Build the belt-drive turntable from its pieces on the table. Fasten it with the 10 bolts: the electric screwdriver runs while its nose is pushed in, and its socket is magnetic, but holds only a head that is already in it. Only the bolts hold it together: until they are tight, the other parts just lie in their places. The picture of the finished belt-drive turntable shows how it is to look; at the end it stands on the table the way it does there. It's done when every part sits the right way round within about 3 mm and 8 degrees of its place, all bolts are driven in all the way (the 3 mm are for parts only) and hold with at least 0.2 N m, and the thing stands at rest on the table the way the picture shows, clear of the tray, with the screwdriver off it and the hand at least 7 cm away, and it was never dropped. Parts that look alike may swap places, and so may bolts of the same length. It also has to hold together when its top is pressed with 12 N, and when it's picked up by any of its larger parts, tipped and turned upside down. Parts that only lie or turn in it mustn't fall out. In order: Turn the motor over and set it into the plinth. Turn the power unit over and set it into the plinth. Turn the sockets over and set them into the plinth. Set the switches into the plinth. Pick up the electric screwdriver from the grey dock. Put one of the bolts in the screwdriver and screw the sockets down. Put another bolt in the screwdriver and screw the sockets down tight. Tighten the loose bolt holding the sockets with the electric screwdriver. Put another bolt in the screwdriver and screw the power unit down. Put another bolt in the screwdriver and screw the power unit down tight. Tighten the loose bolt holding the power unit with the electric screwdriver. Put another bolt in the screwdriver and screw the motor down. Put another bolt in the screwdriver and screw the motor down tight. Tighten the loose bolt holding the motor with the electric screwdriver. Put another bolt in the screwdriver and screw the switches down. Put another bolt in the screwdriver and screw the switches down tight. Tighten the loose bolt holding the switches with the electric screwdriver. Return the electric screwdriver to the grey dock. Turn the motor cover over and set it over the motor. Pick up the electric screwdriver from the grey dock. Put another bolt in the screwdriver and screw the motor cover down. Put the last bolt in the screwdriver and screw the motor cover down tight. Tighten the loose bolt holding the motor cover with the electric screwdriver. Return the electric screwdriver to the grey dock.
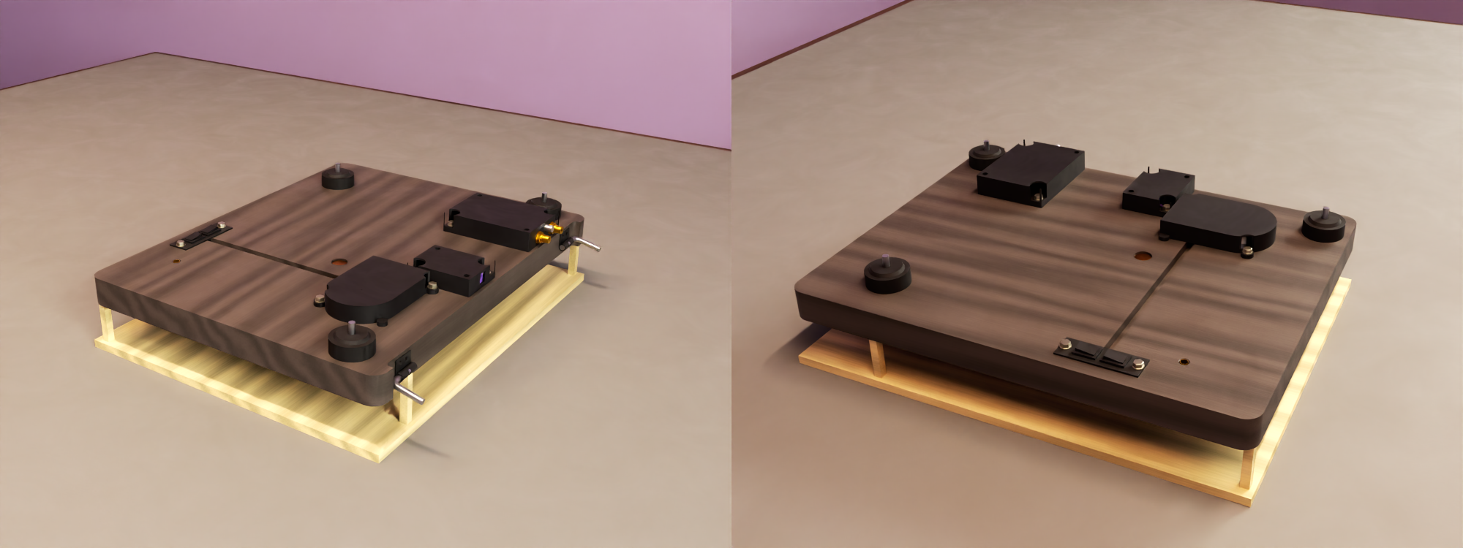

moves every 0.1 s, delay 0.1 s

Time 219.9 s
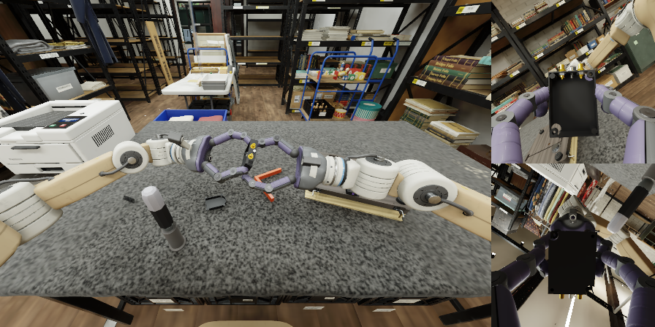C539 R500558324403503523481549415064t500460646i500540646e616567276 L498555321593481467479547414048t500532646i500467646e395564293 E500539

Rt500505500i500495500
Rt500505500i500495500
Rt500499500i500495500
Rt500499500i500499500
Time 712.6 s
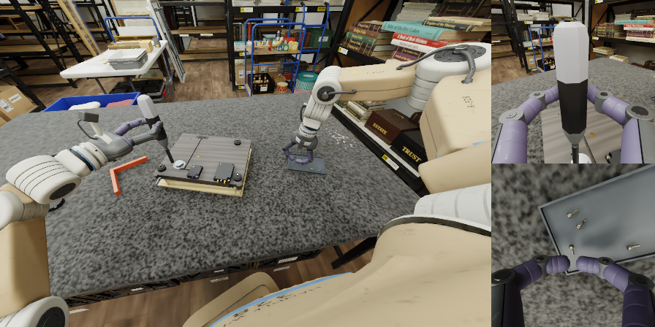C546 R546620367495600505584507446005t500489630i500511631e589528328 L433566352543506590590495457025t500521645i500479646e411591244 E471546

L500500498
hold
hold
hold
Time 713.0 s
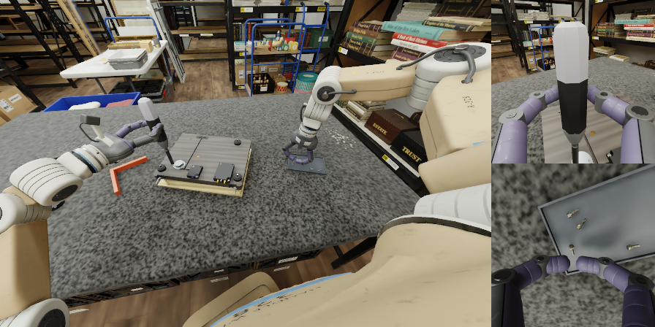C546 R546619367495600505584507446005t500489630i500511631e589528328 L433568352543506590590495457025t500521645i500479646e411592244 E471546

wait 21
L500498498
L500499498
hold
L500499499
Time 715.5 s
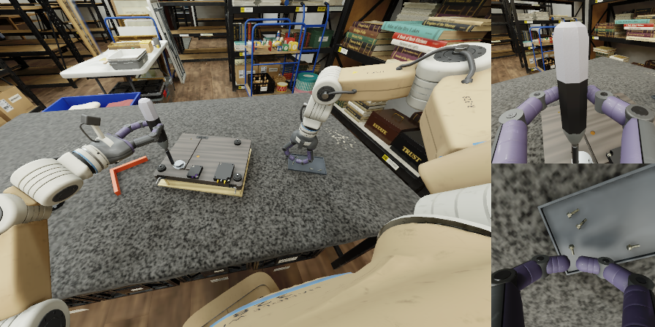C546 R546620367495600505584507446005t500489630i500511631e589528328 L433568352543506590590495457025t500521645i500479646e411592244 E471546

hold
L500499498
L499499498
L499499498
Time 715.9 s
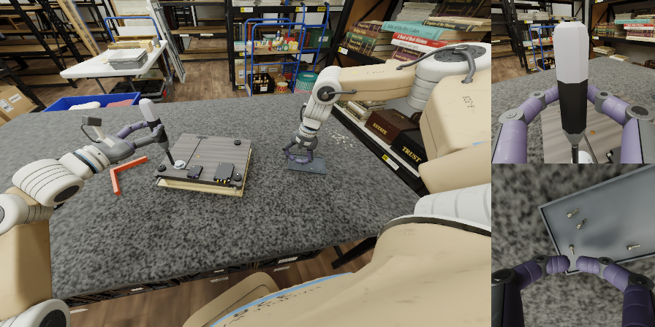C546 R546620367495600505584507446005t500489630i500511631e589528328 L433568352543506590590495457025t500521645i500479646e412592244 E471546

L499499498
L500499498
L500500498
hold
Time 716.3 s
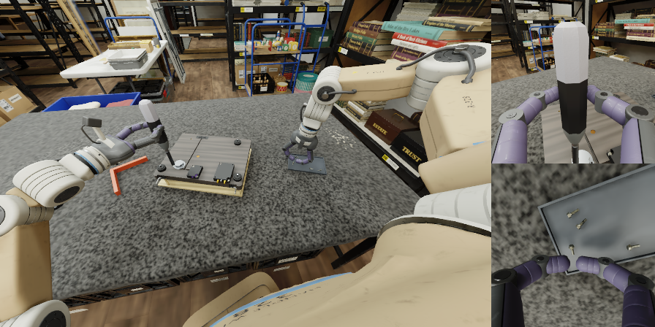C546 R546620367495600505584507446005t500489630i500511631e589528328 L433569352543506590590495457025t500521645i500479646e412592243 E471546

L499499498
L499499498
L500499498
L500499498
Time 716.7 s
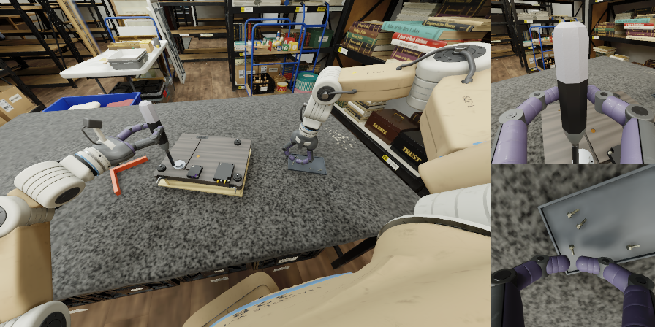C546 R546620367495600505584507446005t500489630i500511631e589528328 L433570352543506590590495457025t500521645i500479646e412593243 E471546

L500500499
hold
L500498498
hold
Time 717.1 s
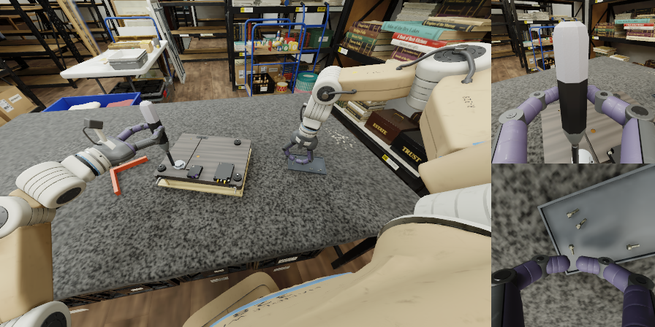C546 R546620367495600505584507446005t500489630i500511631e589528328 L433570352543506590590496457025t500521645i500479646e412593243 E471546

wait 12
L499499499
L500500498
L500502498
L500503498
hold
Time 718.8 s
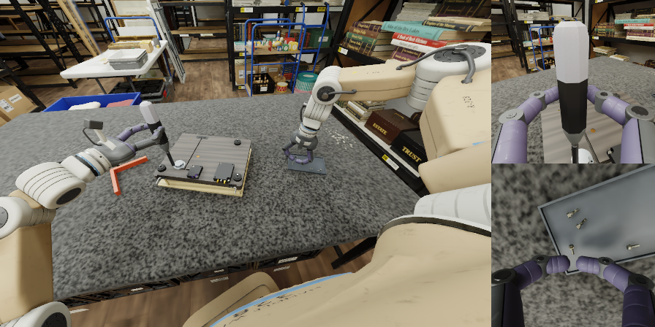C546 R546619367495600505584507446005t500489630i500511631e589528328 L433570352543506590590496457025t500521645i500479646e412593243 E471546

L499502499
hold
hold
hold
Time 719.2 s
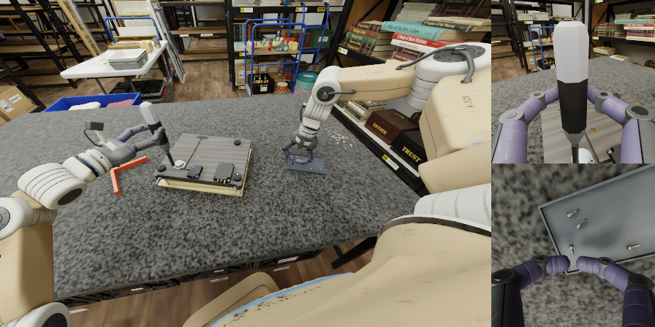C546 R546620367495600505584507446005t500489630i500511631e589528328 L433570352543506590590495457025t500521645i500479646e412593243 E471546

hold
hold
hold
hold
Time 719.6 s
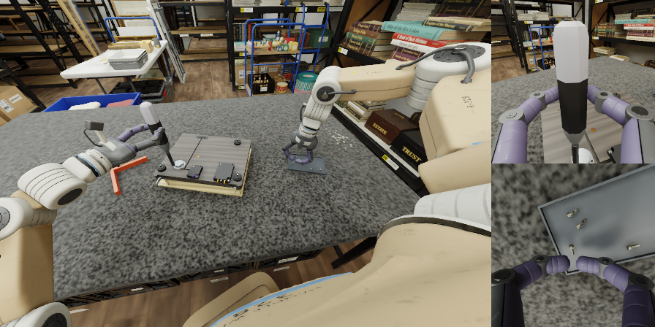C546 R546620367495600505584507446005t500489630i500511631e589528328 L433571352543506590590495457025t500521645i500479646e412593243 E471546

hold
hold
L500501499
hold
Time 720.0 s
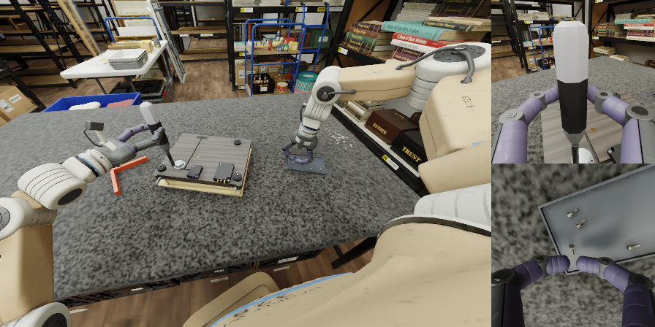C546 R546620367495600505584507446005t500489630i500511631e589528328 L433571352543506590590495457025t500521645i500479646e412593243 E471546

hold
hold
hold
hold
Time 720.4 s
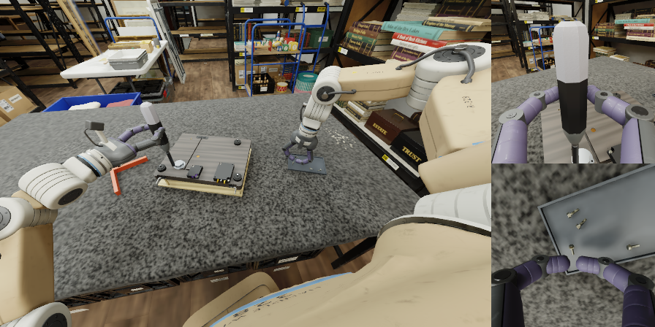C546 R546620367495600505584507446005t500489630i500511631e589528328 L433571352543506590590495457025t500521645i500479646e412593243 E471546

hold
hold
hold
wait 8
L500498498
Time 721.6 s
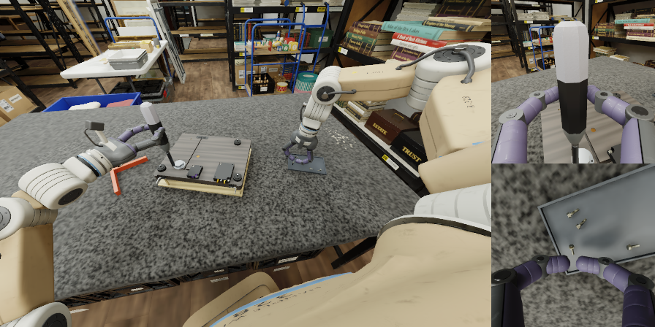C546 R546620367495600505584507446005t500489630i500511631e589528328 L433571352543506590590495457025t500521645i500479646e412593243 E471546

L499492498
L499484498
L500476498
L500478497
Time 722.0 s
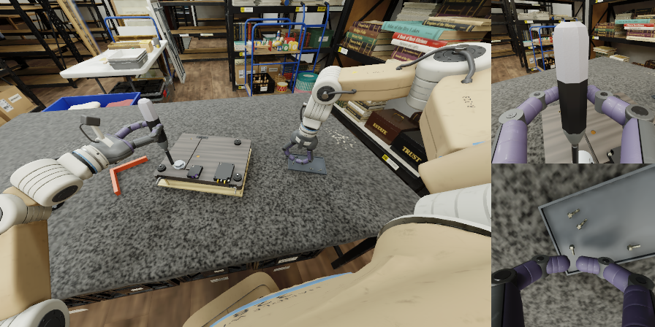C546 R546620367495600505584507446005t500489630i500511631e589528328 L433568352543506590590495457025t500521645i500479646e411592244 E471546

L500486498
hold
hold
hold
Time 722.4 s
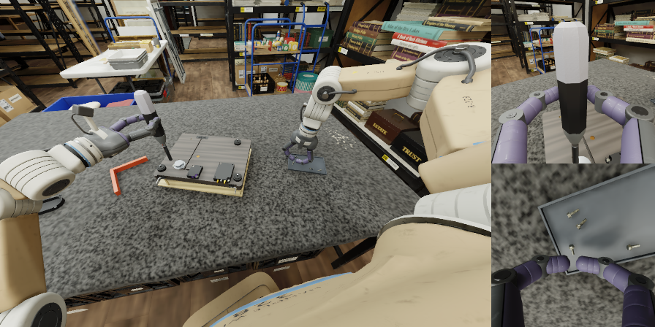C546 R546619367495600505584507446005t500489630i500511631e589528328 L433563352543506590590495457025t500521645i500479646e410590246 E471546

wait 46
Li500544474
hold
hold
hold
hold
hold
hold
hold
hold
hold
hold
hold
hold
hold
hold
hold
hold
hold
hold
hold
hold
hold
R500501498500497500500
R499507498500492500500
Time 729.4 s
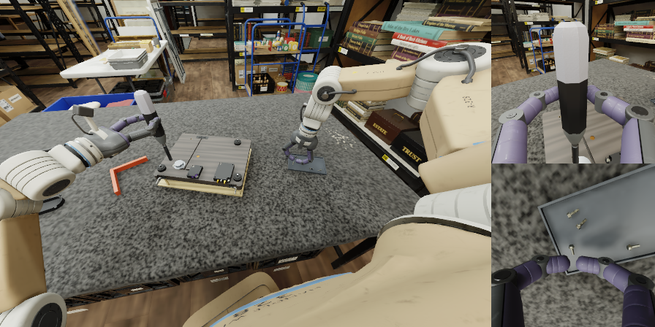C546 R546620367495600505584507446005t500489630i500511631e589528328 L433563352543506590590495457025t500521645i500479646e410590246 E471546

R499510498500491500500
R499509498500495500500e498510503
R500506498501498500500
R500502498
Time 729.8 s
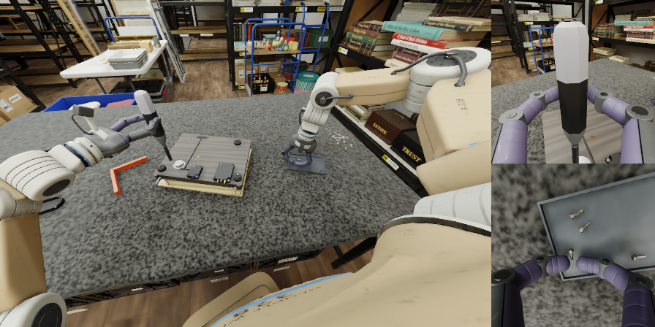C546 R546624367495600504589507455005t500489630i500511631e589531328 L433563352543506590590495457025t500521645i500479646e410590246 E471546

R500499498
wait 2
Ri500501500
Rt500505500i500496500
Ri500495500
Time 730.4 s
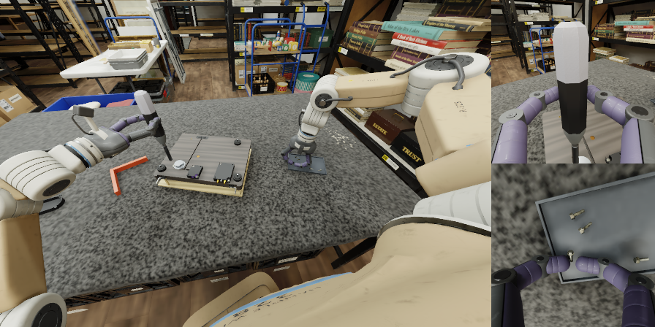C546 R546625367495600505589507455005t500489630i500510630e589532328 L433563352543506590590495457025t500521645i500479646e410590246 E471546

Rt500505500
Rt500500499i500499500
Rt500502498i500496498
hold
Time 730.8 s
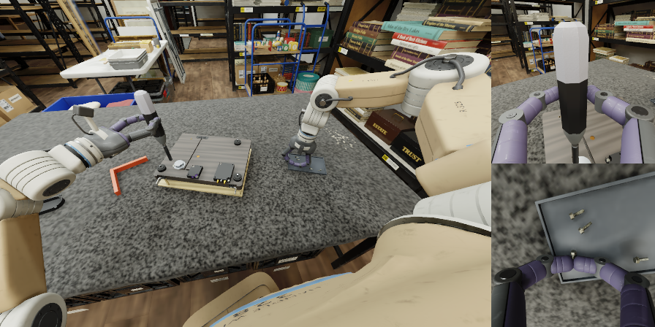C546 R546625367495600505589507455000t500493630i500507631e589532328 L433563352543506590590495457025t500521645i500479646e410590246 E471546

hold
hold
hold
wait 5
R500495498
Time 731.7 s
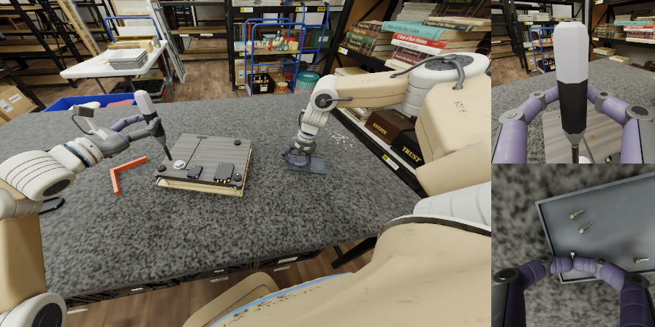C546 R546625367495600505589507455000t500493630i500507630e589532328 L433563352543506590590495457025t500521645i500479646e410590246 E471546

R502493498500500498500
R508494497501500494500
R511496496501500492500
R511499496501500492500
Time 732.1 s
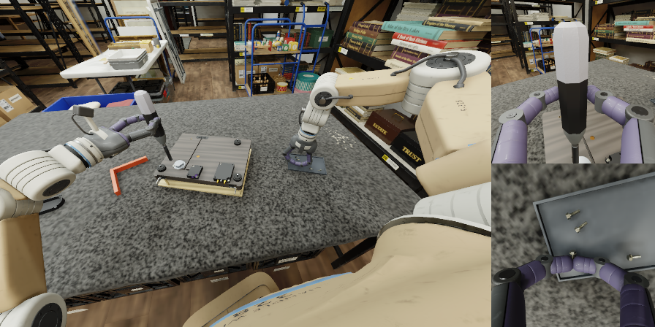C546 R547623366499600505589503455000t500493630i500506630e588531328 L433563352543506590590495457025t500521645i500479646e410590246 E471546

R508502496501500494500
R504503497
R501502498
R500500499
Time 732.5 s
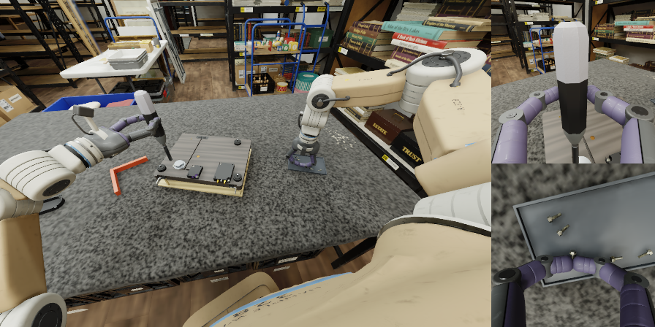C546 R551625365507600506589497455000t500493630i500506630e587531329 L433563352543506590590495457025t500521645i500479646e410590246 E471546

R499499499
hold
hold
hold
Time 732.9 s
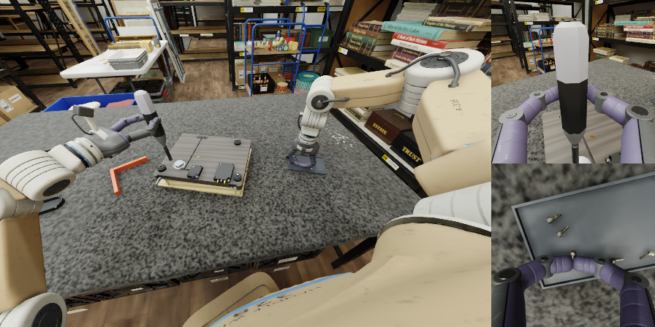C546 R551625365507600506589497455000t500493630i500507630e587531329 L433563352543506590590495457025t500521645i500479646e410590246 E471546

Ri500497499
Rt500501500i500499500
Rt500499500i500501500
Rt500497500i500503500
Rt500496500i500504500
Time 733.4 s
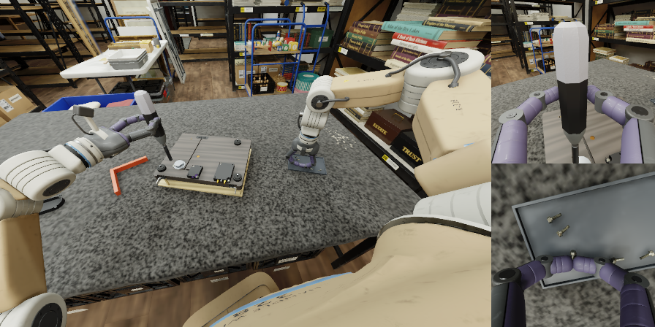C546 R551625365507600506589497455000t500492630i500507630e587531329 L433563352543506590590495457025t500521645i500479646e410590246 E471546

Ri500503500
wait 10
Rt500499501
hold
hold
hold
hold
hold
hold
hold
R500498499t500504501i500495501
Ri500495500
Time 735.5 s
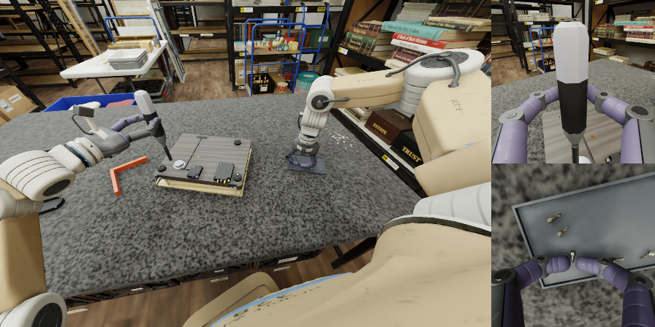C546 R551625365507600506589497455004t500489630i500510630e587531329 L433563352543506590590495457025t500521645i500479646e410590246 E471546

Rt500504500i500495500
R500498498t500500499i500498499
Rt500502498i500496497
hold
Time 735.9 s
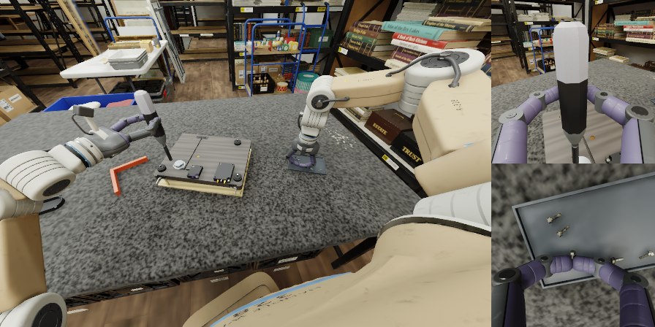C546 R551625365507600506589497455000t500492630i500506631e587531329 L433563352543506590590495457025t500521645i500479646e410590246 E471546

hold
hold
R500497499
hold
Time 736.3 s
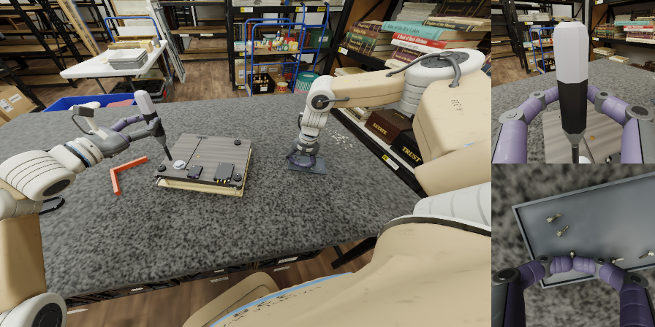C546 R551625365507600506589497455000t500492630i500506630e587531329 L433563352543506590590495457025t500521645i500479646e410590246 E471546

hold
R499499498
hold
hold
R500498499
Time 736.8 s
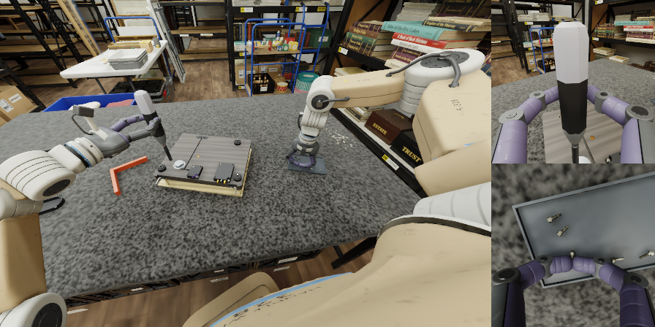C546 R551625365507600506589497455000t500492630i500506630e587531329 L433563352543506590590495457025t500521645i500479646e410590246 E471546

Re503520501
hold
R501496498
R500491498i500496498
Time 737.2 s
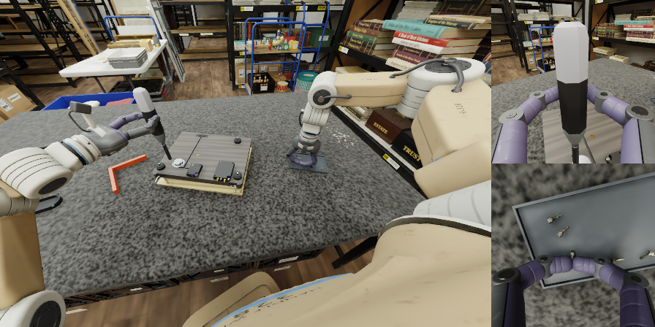C546 R551622365507600506589497455000t500492630i500506630e589534328 L433561351543506590590495457025t500521645i500479646e410589246 E471546

R500488498e496491501
R500485499e495486500 Le499498501
R500488499
hold
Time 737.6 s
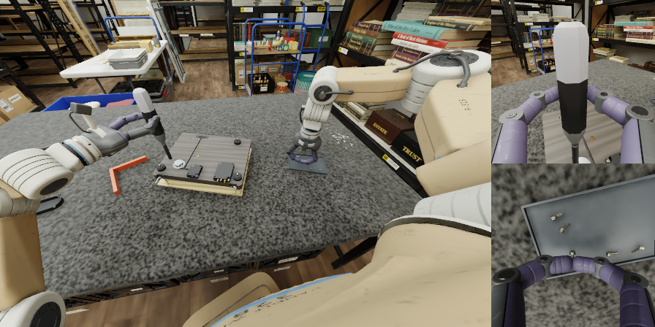C546 R551618365507600506589497455000t500492630i500506630e588530328 L433561351543506590590495457025t500521645i500479646e410588246 E471546

hold
R500498498
hold
hold
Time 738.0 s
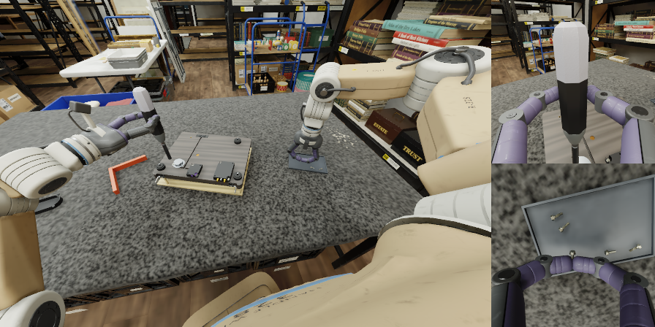C546 R551617365507600506589497455000t500492630i500506630e589529328 L433561351543506590590495457025t500521645i500479646e410589246 E471546

Lt500470485
hold
hold
hold
hold
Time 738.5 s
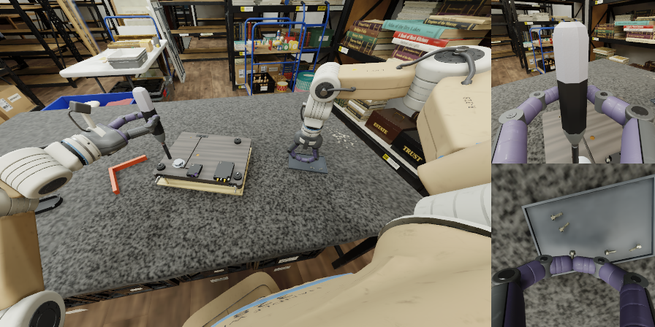C546 R551617365507600506589497455000t500492630i500506630e589529328 L433561351543506590590495457025t500521645i500479646e410589246 E471546

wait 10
L499497498
R499494499 L499492498
R497489499t500502499e494491501 L499485498
R489486498502496500500 L493484498498500496500
R481484497504492500500e490487501 L484487499495499490500
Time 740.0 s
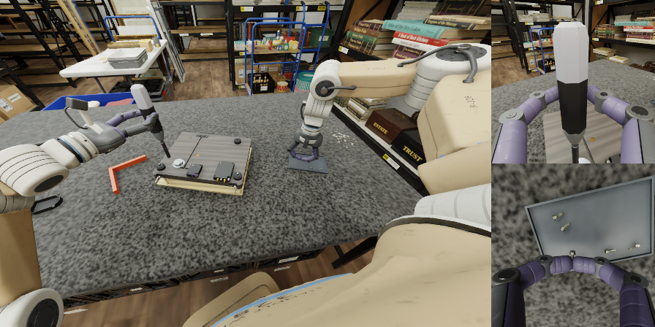C546 R551616365507600506589497455000t500492630i500506630e588528328 L433558351543506590590495457025t500521645i500479646e409587247 E471546

R475484496505489501500 L475493500493498485500
R471484496505487501500 L471498500491497481500
R470484497506487501500 L472500499491497480500
R470484496506487502500 L473500499491498480500
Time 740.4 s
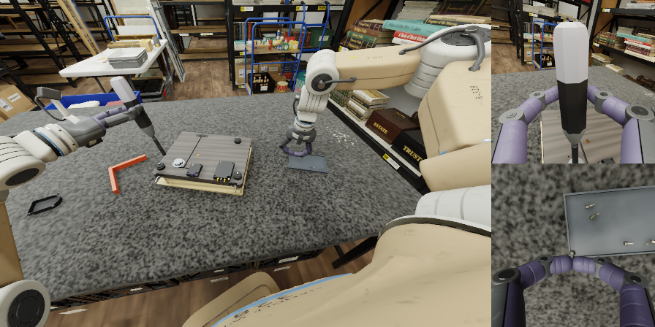C546 R542609364505599513595500467000t500492630i500506630e584522328 L425555352542507590589476460025t500521645i500479646e406583249 E471546

R470484496506487502500 L475501498492499479500
R470483497506487501500 L476501498493500478500
R470483496506486501500 L478501497493501478500
R470484496506486502500 L481502496493501480500
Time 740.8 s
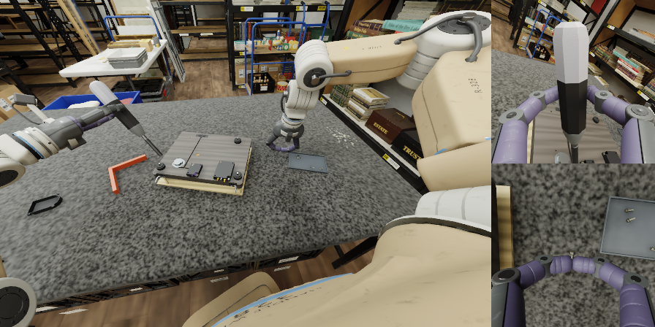C546 R527602364499597524599504490000t500492630i500506630e579518329 L413556352543505590574441468025t500521645i500479646e402580249 E471546

R470486495506487502500 L493505495496500487500t500471486
R470487494506487502500e482491501 L504508494499500494500
R471489492505487502500 L507505496
R471490491505487502500 L504501497500500500500
